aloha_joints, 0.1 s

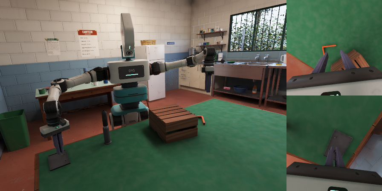R joints 74 65 -83 68 -94 83 -27, 479 -523 52, -5 -2 -100, 50 -86 -1, 6. L joints 112 68 -96 84 97 -105 -104, 459 460 268, 0 0 -100, 87 -50 0, 53. Torso joints 335. Base. Camera 1371 -314 555, -92 30 -26, 32 95 -5
[1.954, 1.187, -1.680, 1.460, 1.687, -1.830, -1.815, 0.41, 1.293, 1.132, -1.451, 1.187, -1.648, 1.452, -0.474, 0.05, 0.335, 0.000, 0.000, 0.000]

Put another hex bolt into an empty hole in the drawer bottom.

[1.954, 1.187, -1.680, 1.460, 1.687, -1.830, -1.815, 0.41, 1.377, 1.145, -1.410, 1.229, -1.606, 1.602, -0.516, 0.00, 0.335, 0.000, 0.000, 0.000]
